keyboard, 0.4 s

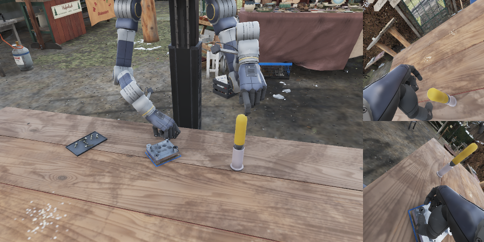R -85 619 844, 1 100 0, 96 -1 -27, 16, tips 17 25 106, 17 68 107, 6 44 74, -10 40 66, -21 40 59. L 183 409 707, 0 100 0, 0 0 100, 40, tips 15 -9 116, 15 -84 116, 6 -43 74, -10 -40 66, -22 -40 59. Base. Camera 662, -2 54 84, 100 4 0

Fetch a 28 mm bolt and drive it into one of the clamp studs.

R> a45 r29 w6 e11 L> x1
